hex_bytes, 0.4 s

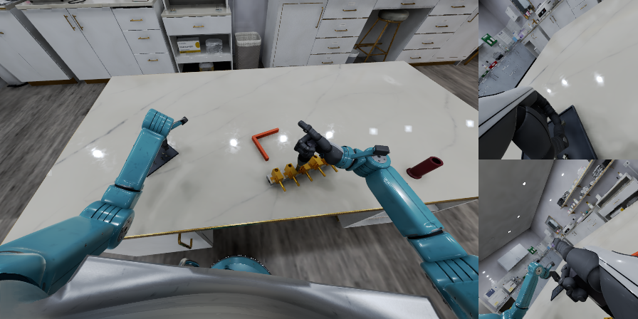R 146 346 263, -91 -5 -41, -41 -4 91, 0, tips 65 95 79, 22 32 67, 5 29 65. L -314 512 412, -1 100 0, 85 1 -52, 0, tips 18 -41 105, 19 -53 107, 6 -45 63. Base. Camera 533, 0 82 57, 100 0 0

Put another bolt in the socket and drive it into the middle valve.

8537FF8158017E27F6FFF8008008008008008008008008008228797BF7C780890AFFF800800800800800800800800800800800800
